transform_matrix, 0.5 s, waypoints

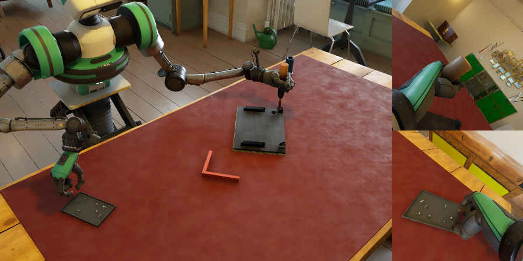R 432 -323 800, 21 7 -97, 27 -96 -1, 5, tips 17 32 107, 18 62 108, 6 43 74, -10 40 66, -22 40 59. L 584 550 941, 85 -52 3, -52 -85 -3, 0, tips 14 -47 121, 23 -44 123, 5 -46 123, -9 -34 66, -21 -36 66. Base. Camera 1409 -653 1720, -62 54 -58, 66 75 0
right matrix: 0.940 0.265 0.213 0.432 0.255 -0.964 0.073 -0.323 0.224 -0.014 -0.974 0.800; gripper: 0.005; thumb: 0.017 0.032 0.107; index: 0.018 0.062 0.108; middle: 0.006 0.043 0.074; ring: -0.010 0.040 0.066; little: -0.022 0.040 0.059
left matrix: -0.037 -0.523 0.852 0.584 -0.012 -0.852 -0.523 0.550 0.999 -0.030 0.026 0.941; gripper: 0.000; thumb: 0.014 -0.047 0.121; index: 0.023 -0.044 0.123; middle: 0.005 -0.046 0.123; ring: -0.009 -0.034 0.066; little: -0.021 -0.036 0.066
base: 0.000 0.000 0.000

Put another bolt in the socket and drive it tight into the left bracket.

right index: 0.017 0.062 0.108; little: -0.021 0.040 0.059
left matrix: -0.165 -0.504 0.848 0.563 -0.207 -0.823 -0.530 0.519 0.964 -0.263 0.031 0.939; thumb: 0.016 -0.066 0.111; index: 0.017 -0.029 0.115; middle: 0.005 -0.035 0.116; ring: -0.009 -0.037 0.060; little: -0.021 -0.039 0.059
